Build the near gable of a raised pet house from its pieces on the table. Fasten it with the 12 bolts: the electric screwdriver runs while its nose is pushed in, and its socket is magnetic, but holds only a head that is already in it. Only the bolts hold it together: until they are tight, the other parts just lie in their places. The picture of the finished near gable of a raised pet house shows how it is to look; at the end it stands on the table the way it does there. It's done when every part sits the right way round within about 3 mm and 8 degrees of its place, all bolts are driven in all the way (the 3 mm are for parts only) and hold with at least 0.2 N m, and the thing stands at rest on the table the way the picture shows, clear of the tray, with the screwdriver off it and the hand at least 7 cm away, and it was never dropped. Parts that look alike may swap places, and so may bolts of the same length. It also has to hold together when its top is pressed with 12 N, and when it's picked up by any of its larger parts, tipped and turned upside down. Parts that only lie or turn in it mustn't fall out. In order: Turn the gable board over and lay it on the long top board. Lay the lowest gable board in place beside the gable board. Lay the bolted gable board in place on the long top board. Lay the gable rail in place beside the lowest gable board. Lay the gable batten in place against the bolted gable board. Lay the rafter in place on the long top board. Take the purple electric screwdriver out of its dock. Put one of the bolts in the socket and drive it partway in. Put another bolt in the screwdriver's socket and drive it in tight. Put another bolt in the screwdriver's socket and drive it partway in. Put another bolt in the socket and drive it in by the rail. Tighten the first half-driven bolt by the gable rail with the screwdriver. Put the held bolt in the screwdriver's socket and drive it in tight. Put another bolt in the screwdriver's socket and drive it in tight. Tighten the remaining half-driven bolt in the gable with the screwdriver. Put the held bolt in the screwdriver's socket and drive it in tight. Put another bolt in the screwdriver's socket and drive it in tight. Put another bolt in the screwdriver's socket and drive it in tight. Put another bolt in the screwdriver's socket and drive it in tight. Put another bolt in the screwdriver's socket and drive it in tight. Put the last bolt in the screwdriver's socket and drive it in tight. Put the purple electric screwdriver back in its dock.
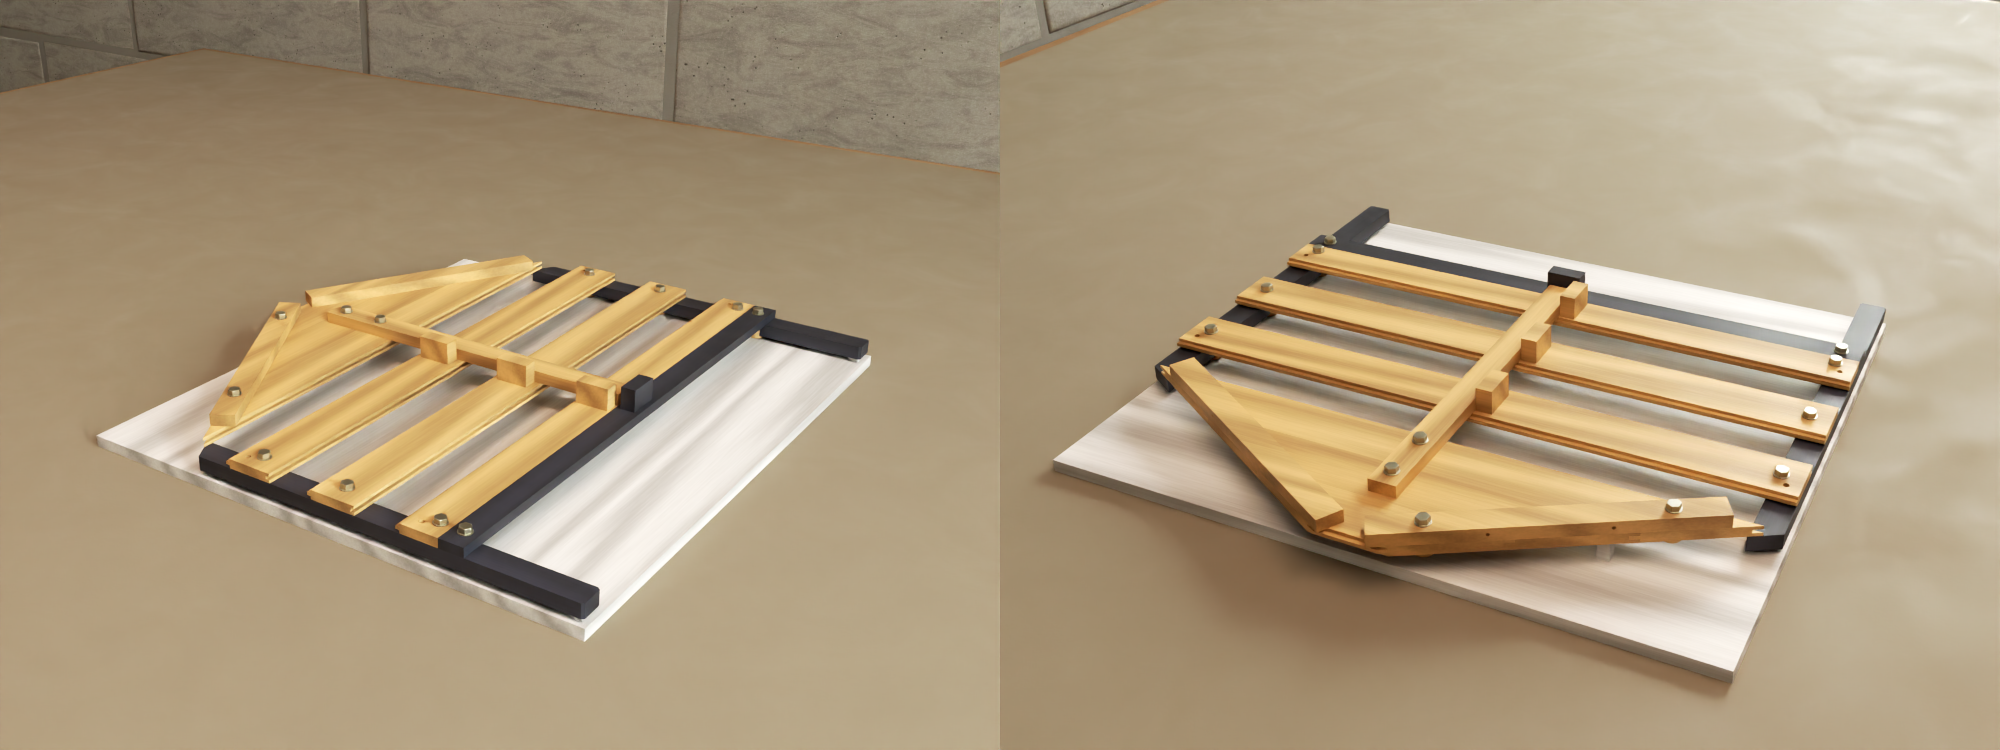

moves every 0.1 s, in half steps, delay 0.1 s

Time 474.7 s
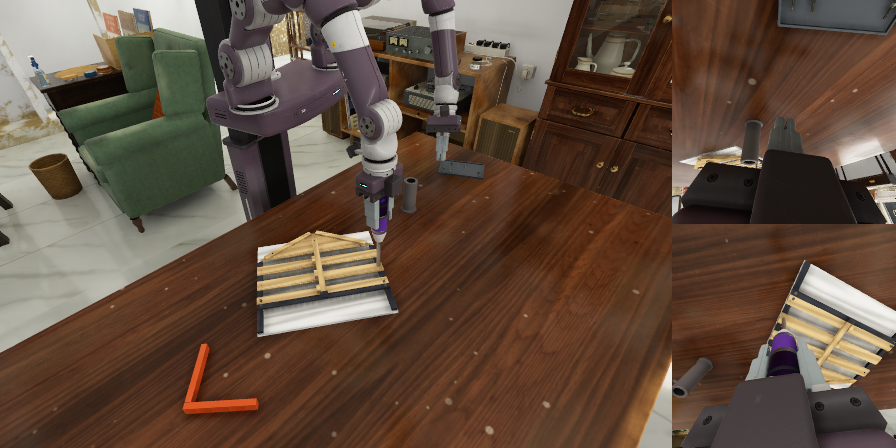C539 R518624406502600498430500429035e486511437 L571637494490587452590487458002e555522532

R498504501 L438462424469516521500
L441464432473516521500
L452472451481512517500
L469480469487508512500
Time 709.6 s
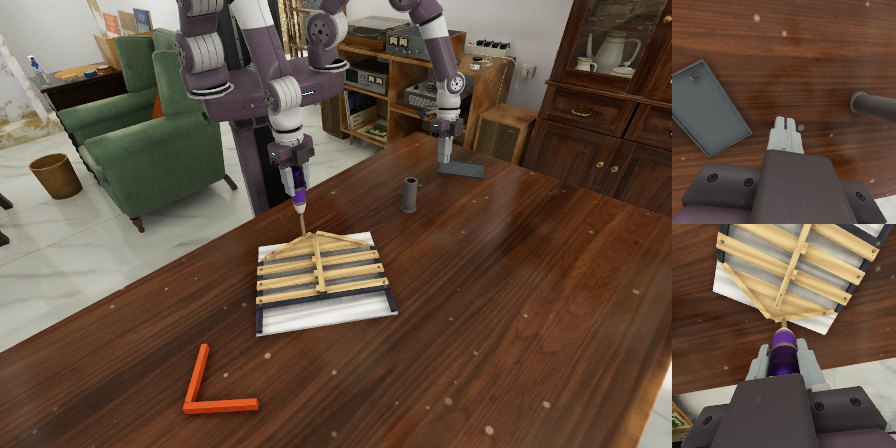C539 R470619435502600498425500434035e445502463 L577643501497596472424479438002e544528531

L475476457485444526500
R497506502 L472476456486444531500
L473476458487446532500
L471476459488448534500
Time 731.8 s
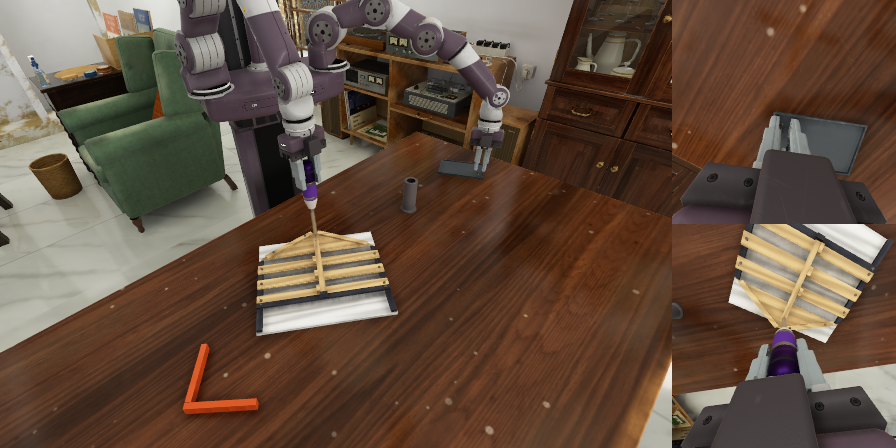C539 R478612430504600498427501432035e446501464 L611657511494598483407500537014e561558534

hold
hold
hold
hold
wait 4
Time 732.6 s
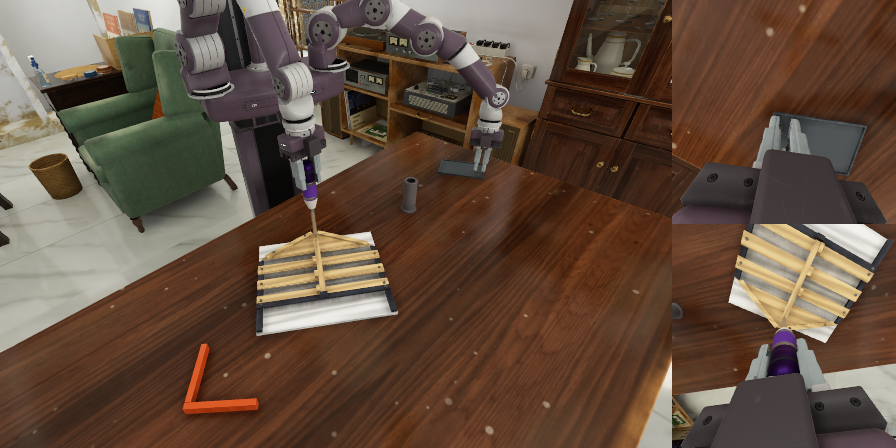C539 R478612430504600498427501432035e446501464 L611657511494598483407500537014e561557534

hold
hold
hold
hold
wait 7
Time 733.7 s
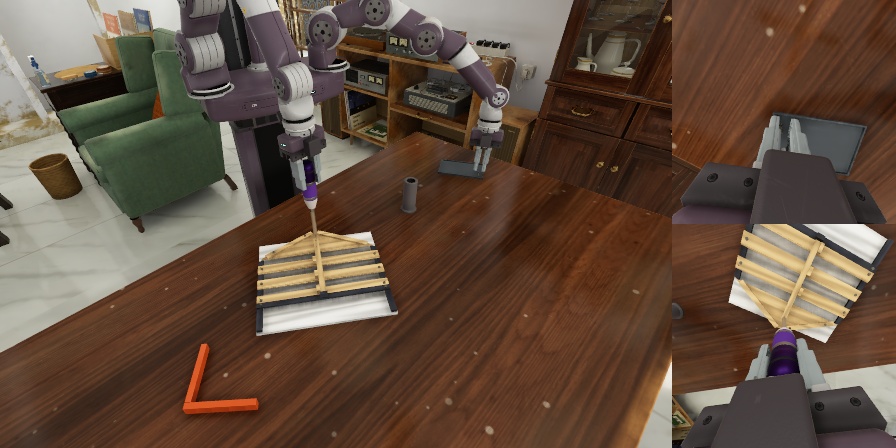C539 R478612430504600498427501432035e446501464 L611657511494598483407500537014e561557534

hold
hold
hold
hold
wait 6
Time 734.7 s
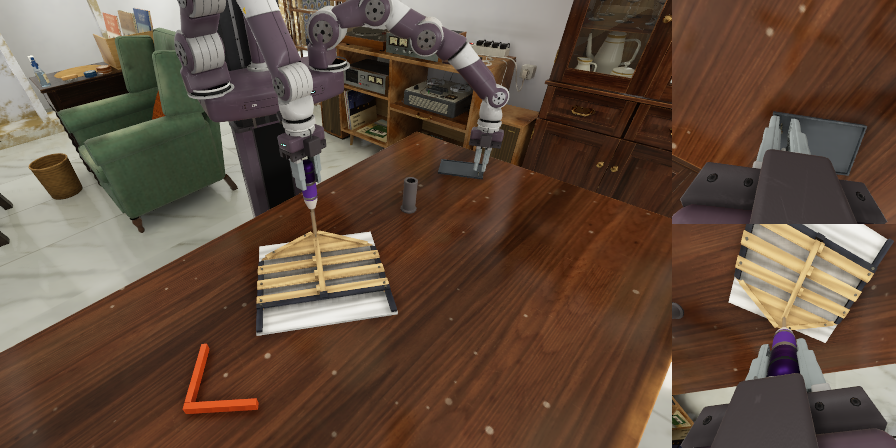C539 R478612430504600498427501432035e446501464 L611657511494598483407500537014e561557534

hold
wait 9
R496498501
R494502502
R494506502
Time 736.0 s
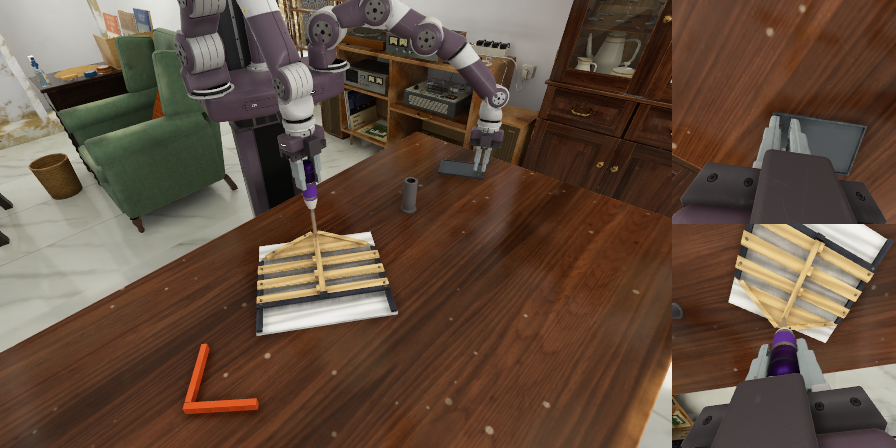C539 R478612430504600498427501432035e446501464 L611657511494598483407500537014e561557534

R497506502
R498504501
hold
R497498500
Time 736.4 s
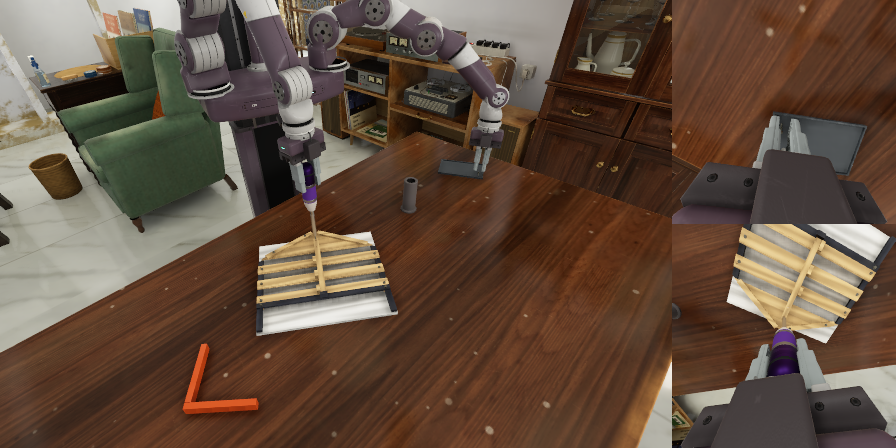C539 R478614430504600498427501432035e446502463 L611657511494598483407500537014e561557534

R496498501
hold
R498498501
R498498501
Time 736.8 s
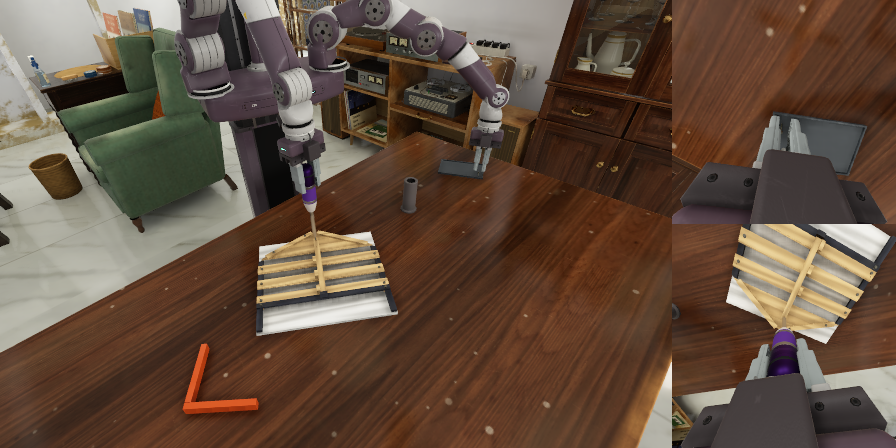C539 R478615430504600498427501432035e446502463 L611657511494598483407500537014e561557534

hold
R496498501
R496500501
hold
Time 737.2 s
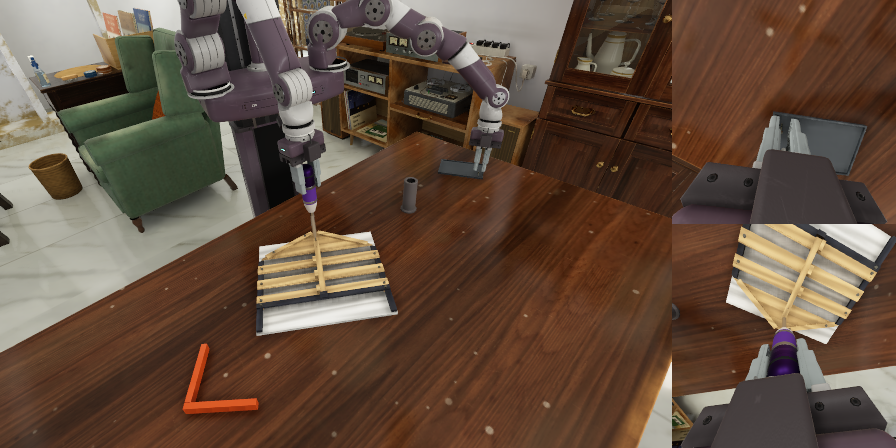C539 R478615430504600498427501432035e446503463 L611657511494598483407500537014e561557534

R498500501
hold
R497496500
hold
hold
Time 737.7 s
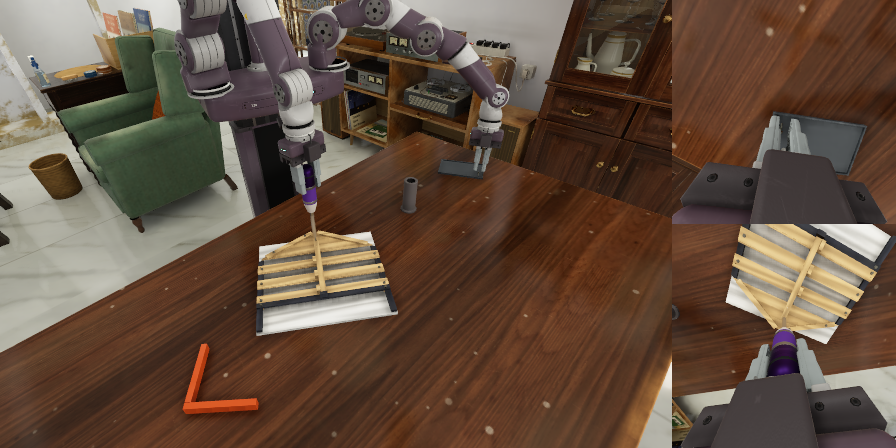C539 R478615430504600498427501432035e446503463 L611657511494598483407500537014e561557534

hold
hold
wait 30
R498498501
hold
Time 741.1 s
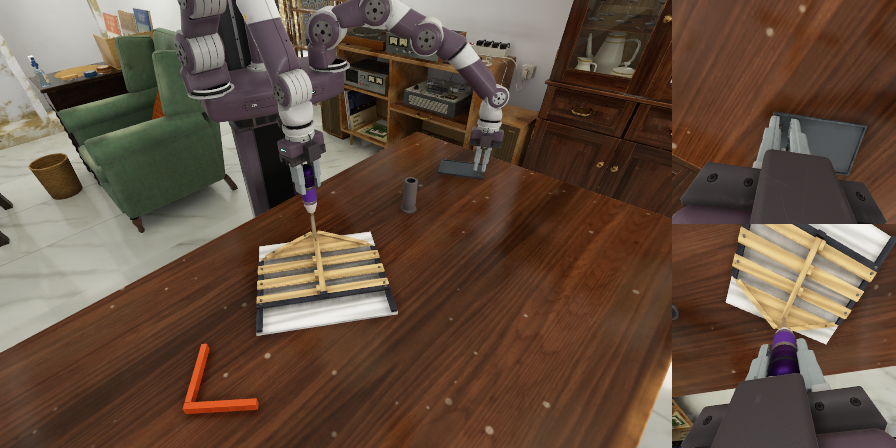C539 R478615430504600498427501432035e446503463 L611657511494598483407500537014e561557534

R498498501500500500500
R501498502
hold
hold
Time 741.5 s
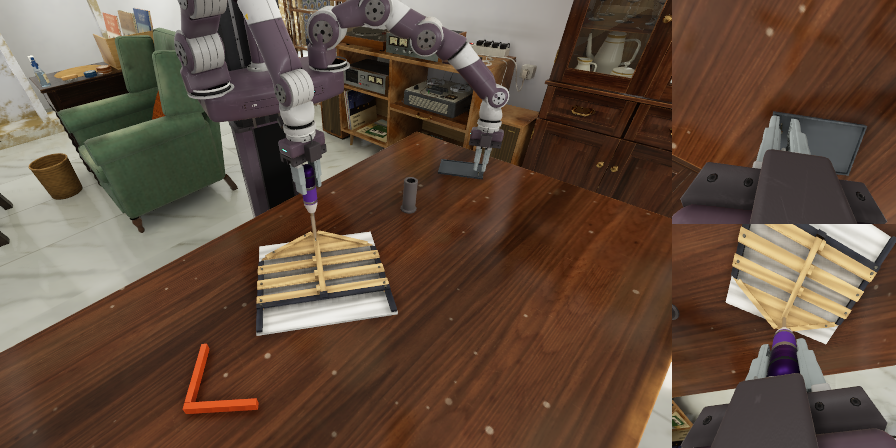C539 R478615430503600498427501432035e447503463 L611657511494598483407500537014e561557534

R498498501
hold
R500496503
hold
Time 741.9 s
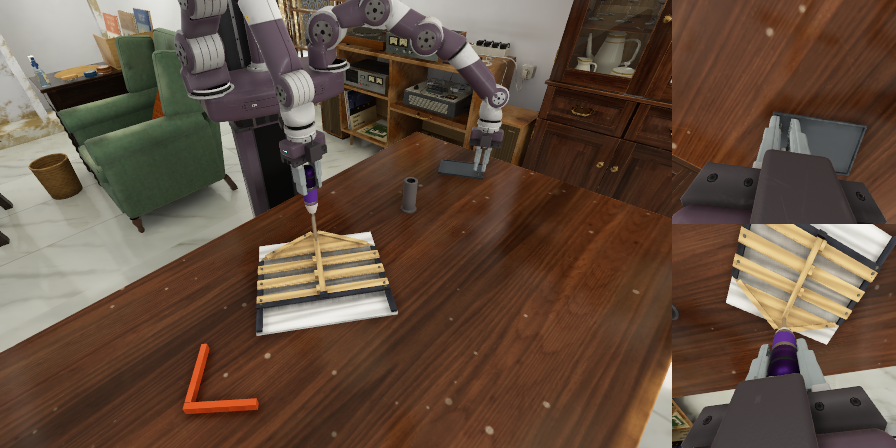C539 R478616430503600497427500432035e447503463 L611657511494598483407500537014e561557534

R496496501
hold
R496498501
hold
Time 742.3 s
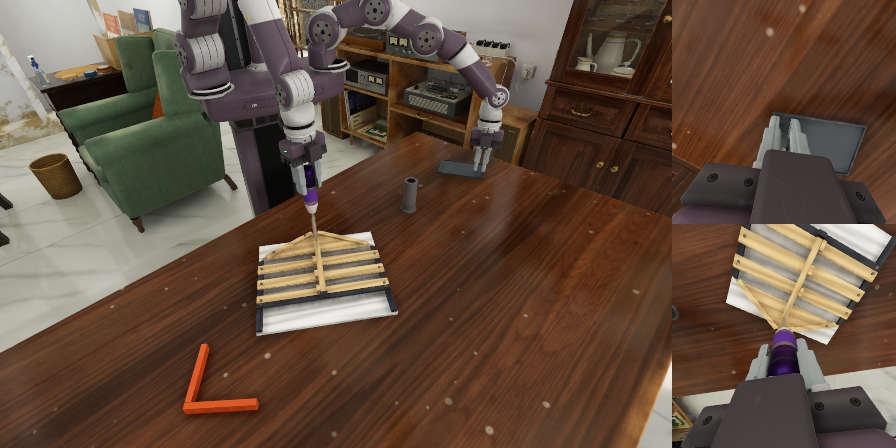C539 R478616430503600498427501432035e447503463 L611657511494598483407500537014e561557534

R496498501
R497500502
R498500501
R498500501
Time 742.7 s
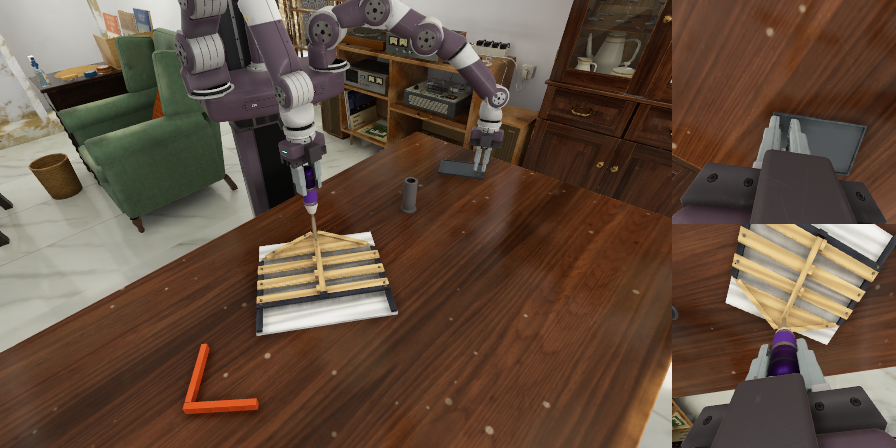C539 R478616430503600497427501432035e447503462 L611657511494598483407500537014e561557534

R497500500
hold
R496498501
R497498502
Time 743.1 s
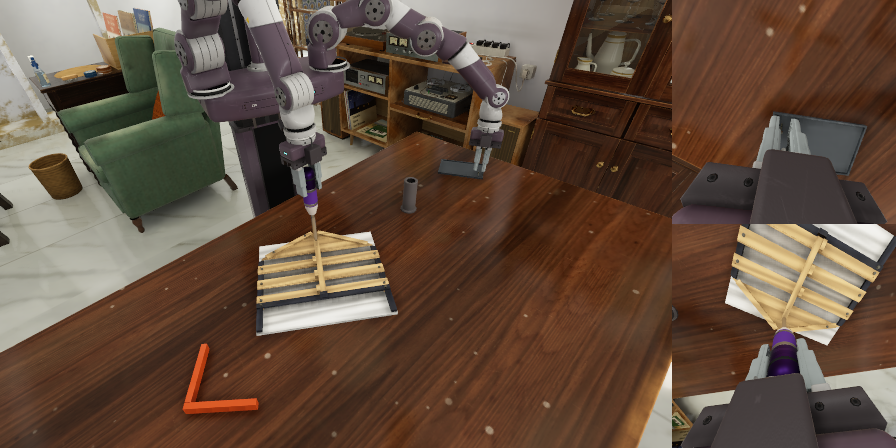C539 R478617430503600498427501432035e447504462 L611657511494598483407500537014e561557534

R497500502
R497500500
hold
R498496501
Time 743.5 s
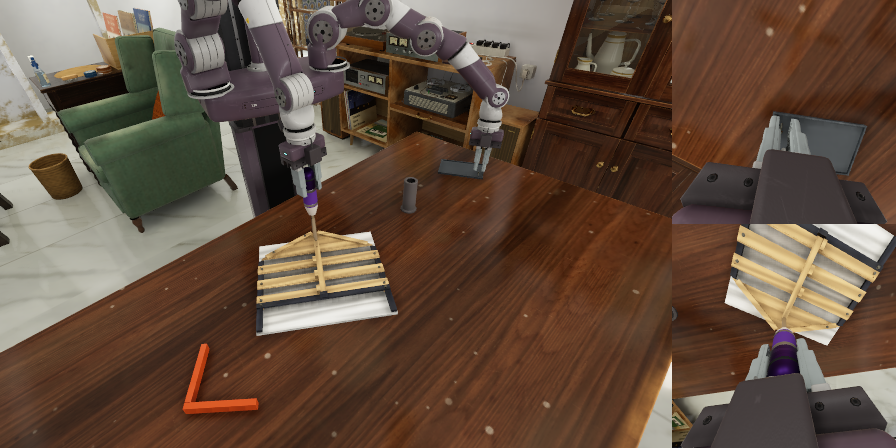C539 R478617430503600498427501432035e447504462 L611657511494598483407500537014e561557534

hold
hold
hold
hold
hold
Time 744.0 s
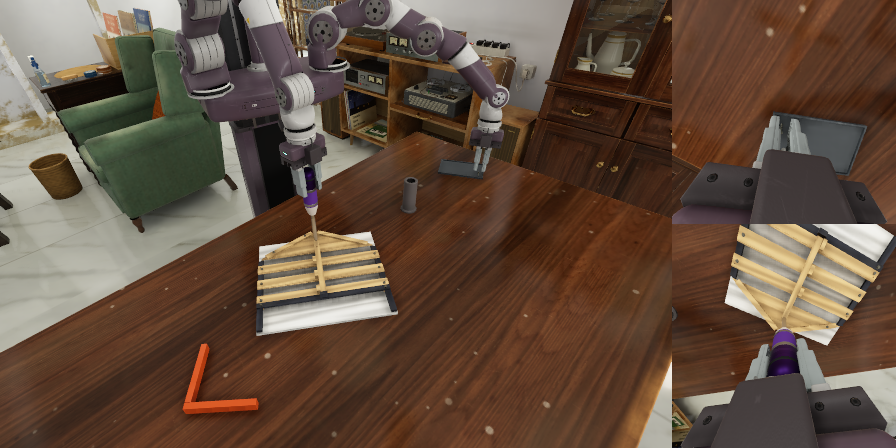C539 R478617430503600497427501432035e447504462 L611657511494598483407500537014e561557534

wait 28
R496498501 L498500501500500500495
R496500501 L498512504502498499500
R498504501 L496524505502494499500e508516497
R498506501 L497524502
R497506502 L498518501
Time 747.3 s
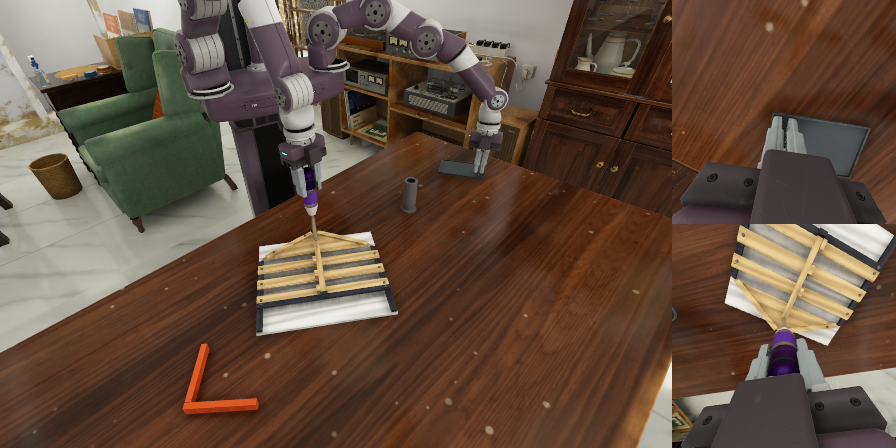C539 R478617430503600497427501432035e447505462 L611661512494598484406500534008e562560533

R497506502 L498506501
hold
hold
hold
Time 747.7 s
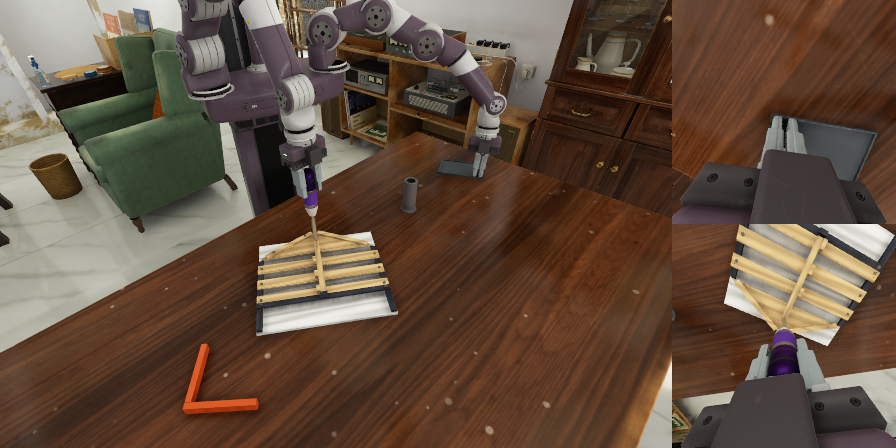C539 R478618430503600497427500432035e447505462 L611662512494598484406500534008e562561534

L499498498500500500503
L499498498500500500503
R497502502 L498496501500500500497
R495502504 L498496501
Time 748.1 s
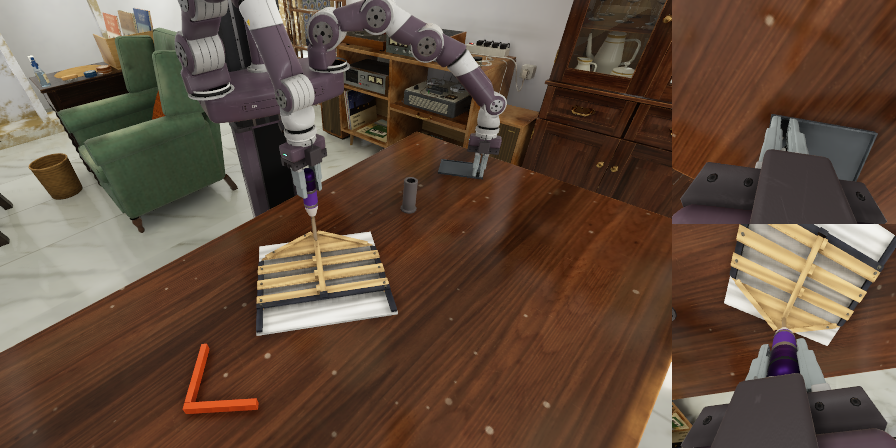C539 R478618430503600497427500432035e447505462 L611662512494598484406500534005e562562533

hold
L498498504
R496504501 L500496507
R497504500 L502496509
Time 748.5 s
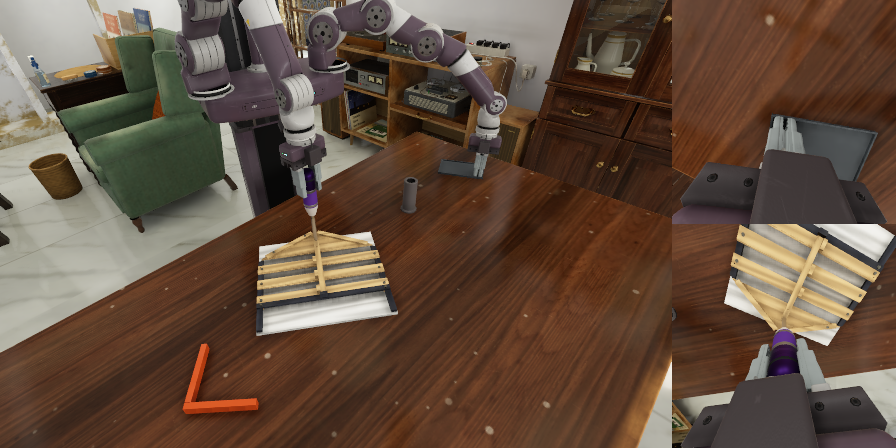C539 R478618430504600497427501432035e447505462 L611662512494598484406500534005e562562534

L502498509504500499500
R498502501 L499500506512500496500
L500500503517500492500
R497504502 L498498504517500492500
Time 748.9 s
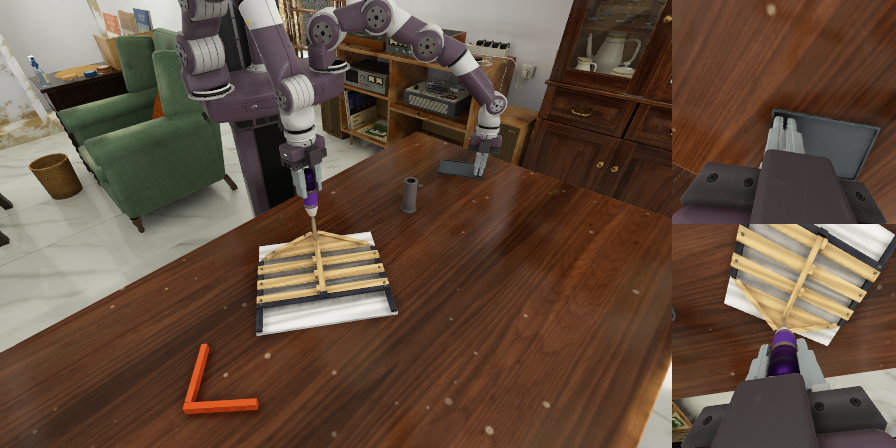C539 R478618430503600497427501432035e447505462 L612663514496599489406500534005e562561532

L497500502514500495500
L497502502
R497502502
L498500501
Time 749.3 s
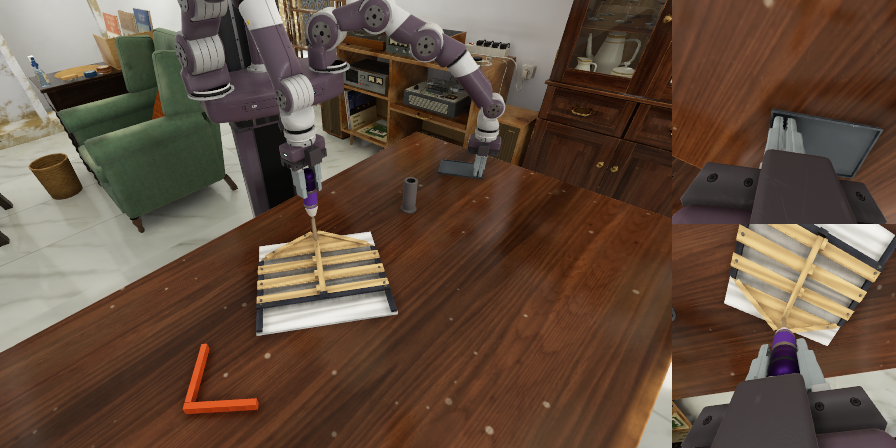C539 R478618430503600497427501432035e447505462 L612663514499600496406500534005e561561530

L498500501502500499495
hold
L498500501500500500500
hold
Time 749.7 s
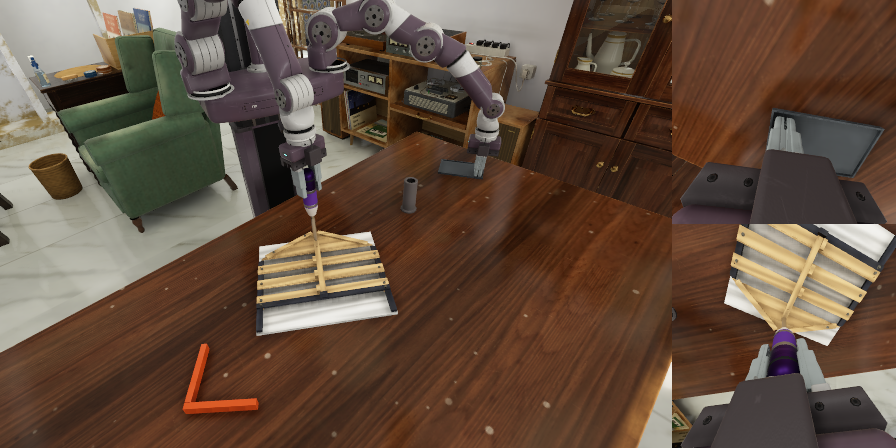C539 R478618430504600497427501432035e447505462 L612663514500600497406501534002e561561530

hold
hold
R496502501
R496498501
R497496500
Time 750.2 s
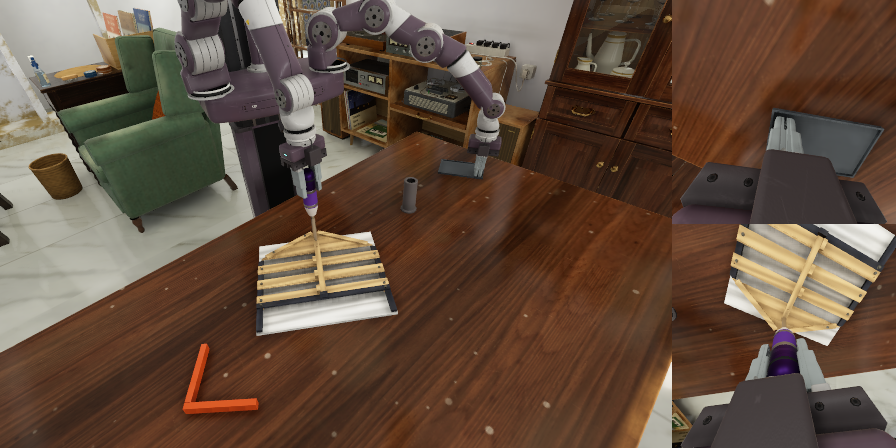C539 R478618430504600498427501432035e447505462 L612663514499600497406500534002e561561530

R498498501
hold
hold
hold
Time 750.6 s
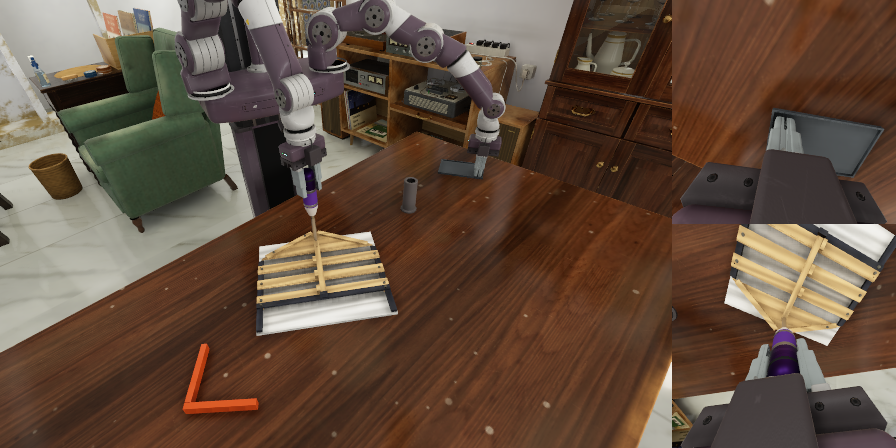C539 R478617430503600497427501432035e447505462 L612663514499600497406500534002e561561530

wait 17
L497494500
R497502500 L496468498498498501500
R497504500 L494442492497490500500
R496506501 L482434476493472500500
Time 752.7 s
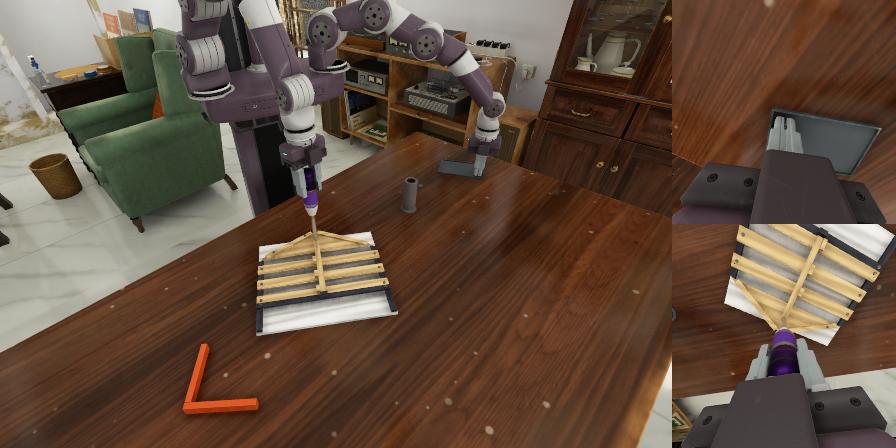C539 R478618430503600498427501432035e447505462 L612659514499600496405501533002e561555530

R496506501 L467442460488454504500
L461458452485442506500
R497504502 L460472450483438508500
L458478451483438511500
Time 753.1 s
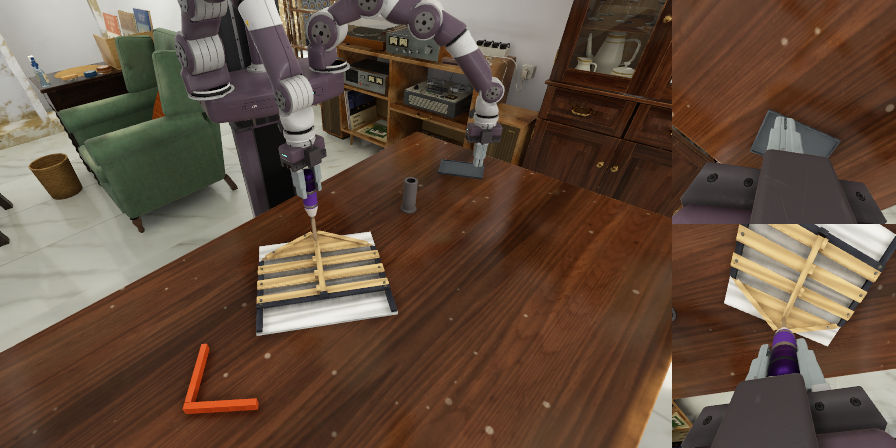C539 R478618430504600498427501432035e447505462 L606649505500599488400500498002e557543528

R498504501 L458478451484438515500
L456476453483440518500
L453474455485440519500
R497506502 L452474456484440522500
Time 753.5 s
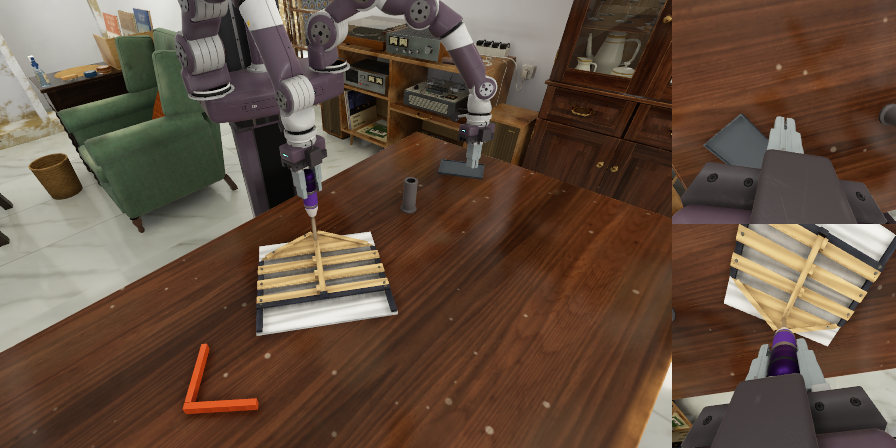C539 R478618430503600498427501432035e447505462 L597645496498597476412487455002e554536526

L451476459485442524500
L451476462485442526500
L451474462487444530500
L451474465489446531500
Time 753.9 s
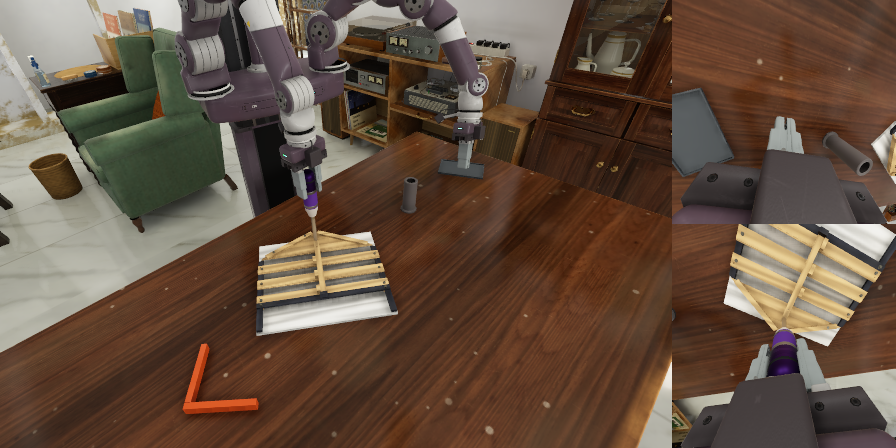C539 R478618430503600497427501432035e447505462 L587640488494593465443468425002e550531525

L451474465490446533500
L449476466491448537500
L449476469492450539500
L450474470493450540500
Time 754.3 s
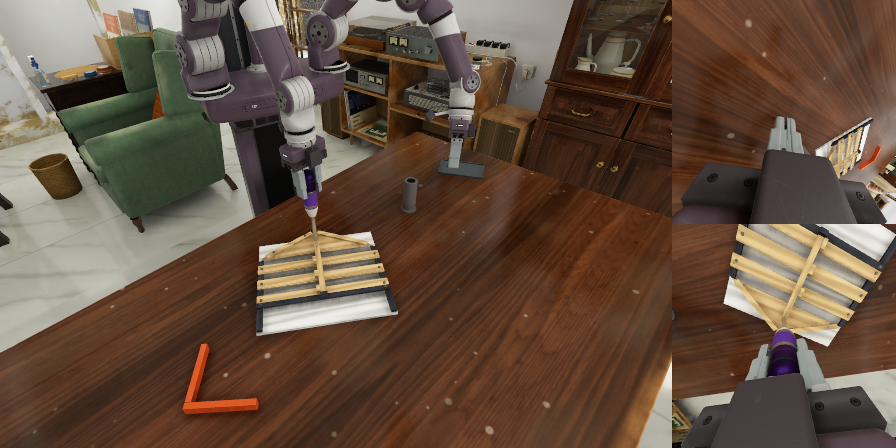C539 R478618430503600497427501432035e447505462 L577635480487589455486454412002e548527523

L449474473494450542500
L448476474498452544500
L447476473499454546500
L448476474501458547500
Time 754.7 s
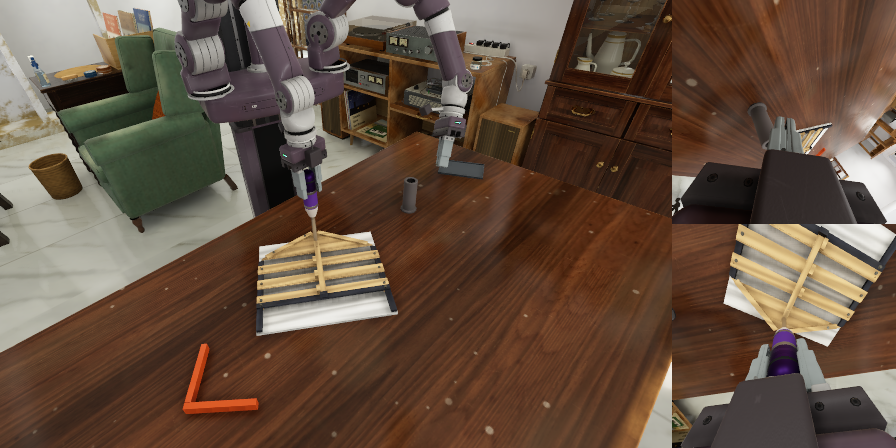C539 R478619430503600497427501432035e447505462 L566630475478582447532455417002e546524522

R498506501 L447474477503458550500
L445474481506460551500
L449476483508464547500
L463482488507474535500
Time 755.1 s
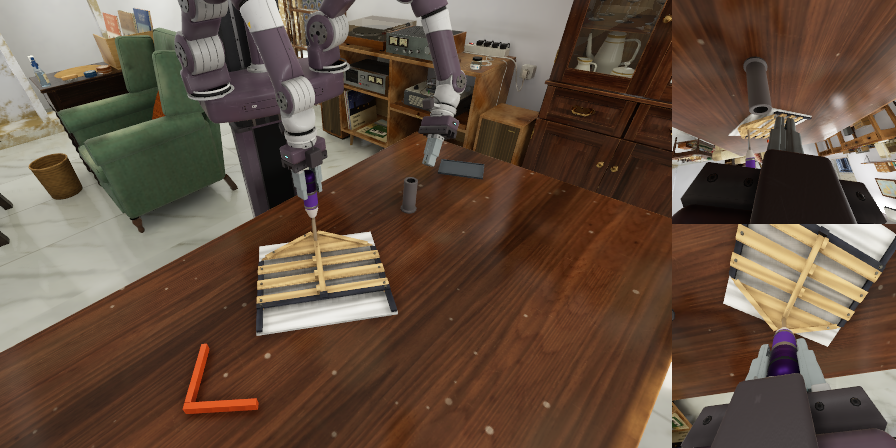C539 R478619430503600497427500432035e448506462 L555626470468575442569476431002e545522520

L474488492504484525500
L485492496501492514500
L492496499500496507500
L493498500
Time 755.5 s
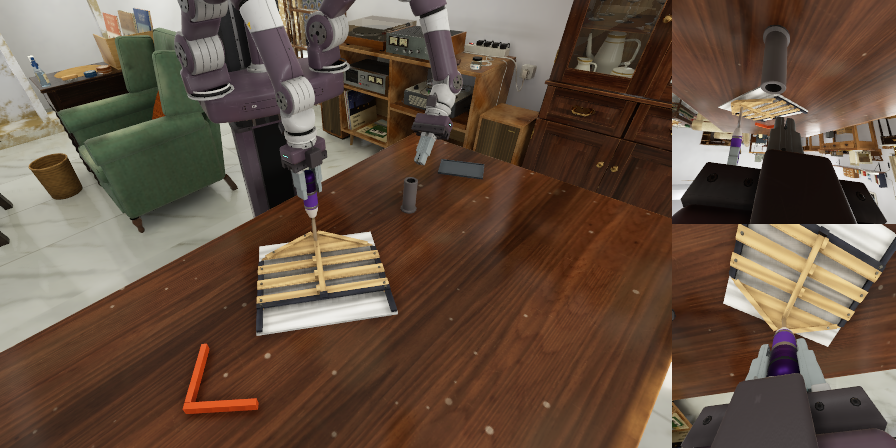C539 R478619430503600498427501432035e448506462 L551624469462570440579490439002e545522520

L496498501501498502500
hold
R497504502
R497506502 L497498500
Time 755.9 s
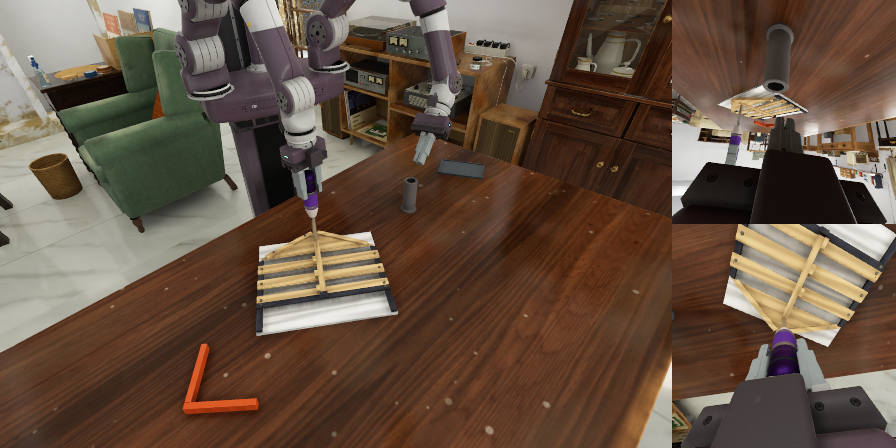C539 R478619430503600498427501432035e448506462 L550623469462570440580492440002e545521520

hold
hold
R497502502
R498496501
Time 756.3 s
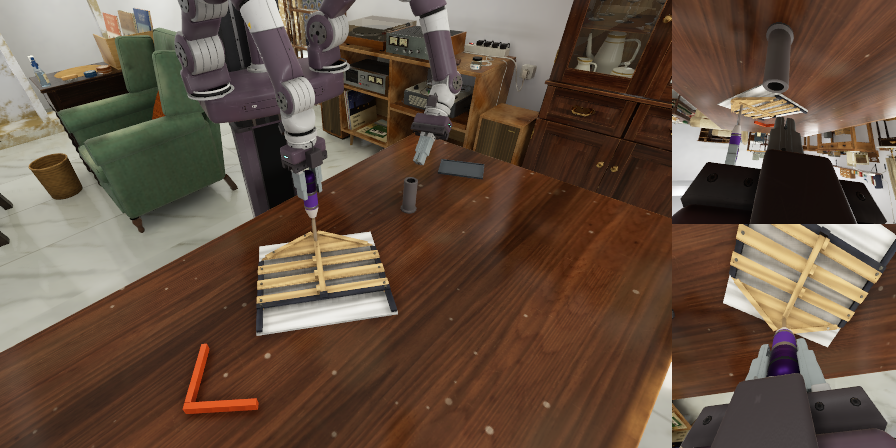C539 R478619430503600497427500432035e448506462 L550623469462570440580492440002e545521519

R498494501
R498496501
hold
hold
